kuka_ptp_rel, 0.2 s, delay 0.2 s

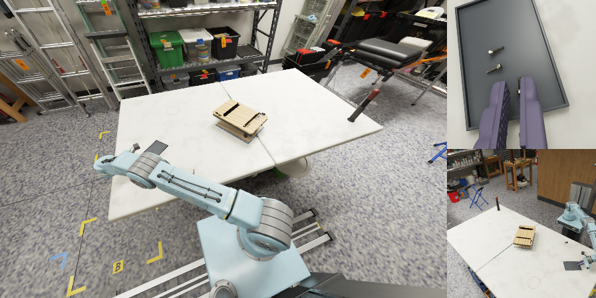R joints -49 78 0 45 -83 95 -85, 614 400 26, 50 -65 -58, -79 -61 0, 11. Torso joints 487. Base. Camera 11 159 708, 59 -21 -78, -34 -94 0

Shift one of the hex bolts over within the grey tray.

PTP_REL {A1 -0.13, A2 0.45, A3 -0.05, A4 -0.58, A5 0.04, A6 0.18, A7 -0.13}
